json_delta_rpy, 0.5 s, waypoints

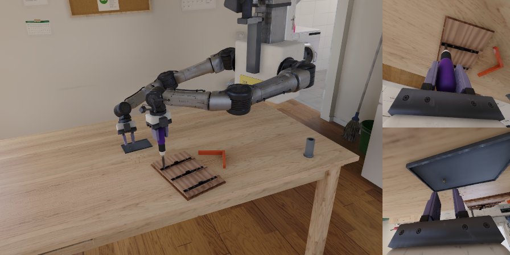R 675 -305 45, 13 48 -87, -96 26 0, 28. L 649 -11 191, 0 0 -100, -100 -2 0, 34. Base. Camera 1193 999 763, -52 -74 -43, -81 59 -4

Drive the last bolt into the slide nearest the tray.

{"right": {"position": {"x": -0.4, "y": -0.1, "z": -0.1}}, "left": {"position": {"x": -1.0, "y": 0.0, "z": -4.4}, "rotation": {"roll": -0.2, "pitch": -0.3, "yaw": 0.0}, "grip": 0.02}}
